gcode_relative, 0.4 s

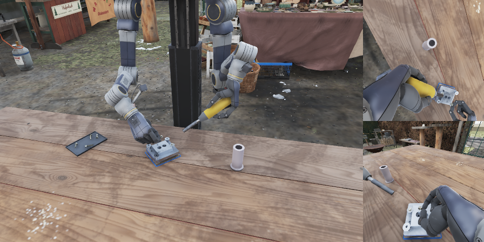R 474 45 73, -29 53 -80, 88 48 0, 0, tips 18 40 106, 19 55 107, 6 45 63, -10 43 56, -22 42 51. L 388 237 176, 38 -78 -49, -6 -56 83, 28, tips 15 -25 124, 22 -68 124, 6 -68 123, -10 -43 57, -21 -42 51. Base. Camera 1216 359 662, -81 -24 -54, -26 96 -4

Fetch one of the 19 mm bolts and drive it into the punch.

T1 G91 G1 X1.5 Y11.0 Z-23.1 A1.1 B0.4 C1.4 S0.0
T2 G91 G1 X-0.2 Y-21.5 Z-29.4 A-3.5 B0.9 C3.6 S13.6
